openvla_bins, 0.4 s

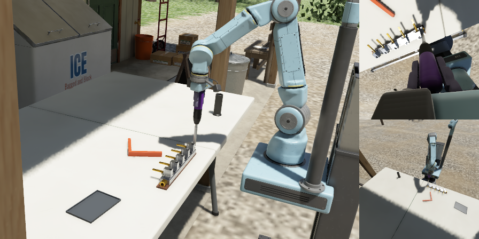R 65 -63 1550, -8 93 36, 54 -26 80, 32. Base. Camera 720, 9 -93 -36

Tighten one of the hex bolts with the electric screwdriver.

128 134 129 130 128 128 0 128 128 128
